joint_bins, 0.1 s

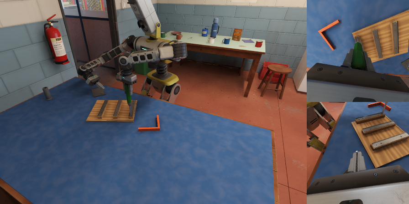R joints 44 46 -48 81 -66 90 -102, 419 -172 80, -31 75 -59, 85 50 19, 2. L joints 120 42 -118 103 -71 79 64, 439 194 201, 0 1 -100, 17 -99 -1, 28. Torso joints 360. Base. Camera 977 959 734, -59 -60 -55, -71 70 -1

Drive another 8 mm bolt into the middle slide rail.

118 128 133 129 142 119 136 0 128 128 128 128 128 128 128 0 128 128 128 128
